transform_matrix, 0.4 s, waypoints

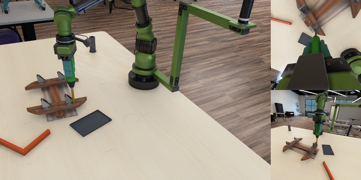R 408 92 201, 0 1 -100, -50 -87 0, 33. Camera 602 977 674, -42 -74 -54, -88 47 3
matrix: 0.868 -0.496 -0.001 0.408 -0.496 -0.868 0.006 0.092 -0.003 -0.005 -1.000 0.201; gripper: 0.033

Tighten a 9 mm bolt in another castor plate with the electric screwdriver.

matrix: 0.869 -0.495 0.004 0.408 -0.495 -0.869 -0.003 0.092 0.005 0.001 -1.000 0.198; gripper: 0.000
